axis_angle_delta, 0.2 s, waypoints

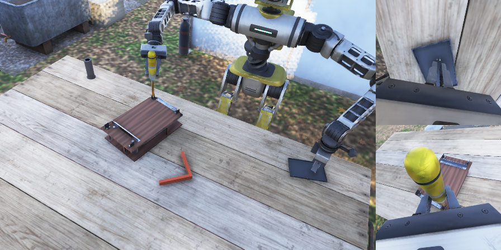R 401 -378 226, 72 33 -61, 42 -91 1, 33. L 402 389 35, 1 0 -100, 98 -17 1, 9. Base. Camera 1273 182 921, -66 -28 -70, -44 90 6

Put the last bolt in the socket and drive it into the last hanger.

right position: 0.0 0.0 -0.1; rotation: 0.25 -0.94 -0.25 0.1; gripper: 2.4
left position: 0.0 0.0 0.0; rotation: -0.14 -0.34 -0.93 0.3; gripper: 0.9
base: 0.0 0.0 0.0
